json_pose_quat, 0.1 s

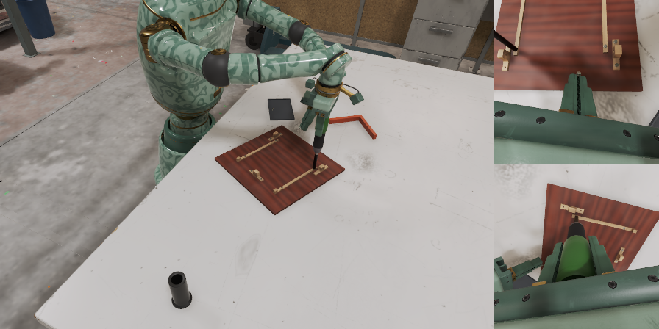R 650 -231 177, 0 0 -100, 0 -100 0, 36. L 562 -95 62, -19 -64 -74, -79 55 -26, 2. Base. Camera 815 -1074 792, -32 66 -68, 90 44 0
{"right": {"position": [0.650, -0.231, 0.177], "rotation": [0.002, 1.000, 0.002, -0.002], "gripper": 0.036}, "left": {"position": [0.562, -0.095, 0.062], "rotation": [0.238, 0.395, -0.846, 0.267], "gripper": 0.002}, "base": [0.000, 0.000, 0.000]}

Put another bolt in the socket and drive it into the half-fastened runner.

{"right": {"position": [0.650, -0.230, 0.173], "rotation": [-0.001, 1.000, 0.002, -0.002], "gripper": 0.001}, "left": {"position": [0.572, -0.109, 0.054], "rotation": [0.288, 0.513, -0.771, 0.243], "gripper": 0.000}}
